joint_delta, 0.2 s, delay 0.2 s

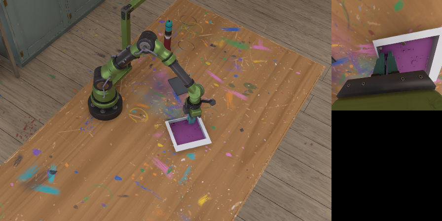R joints -37 34 -19 103 1 53 125, 397 160 43, 0 0 -100, 78 -63 0, 10. Camera 841 -889 1657, -29 51 -81, 83 56 6

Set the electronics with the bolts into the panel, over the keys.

R500502497496496509502490
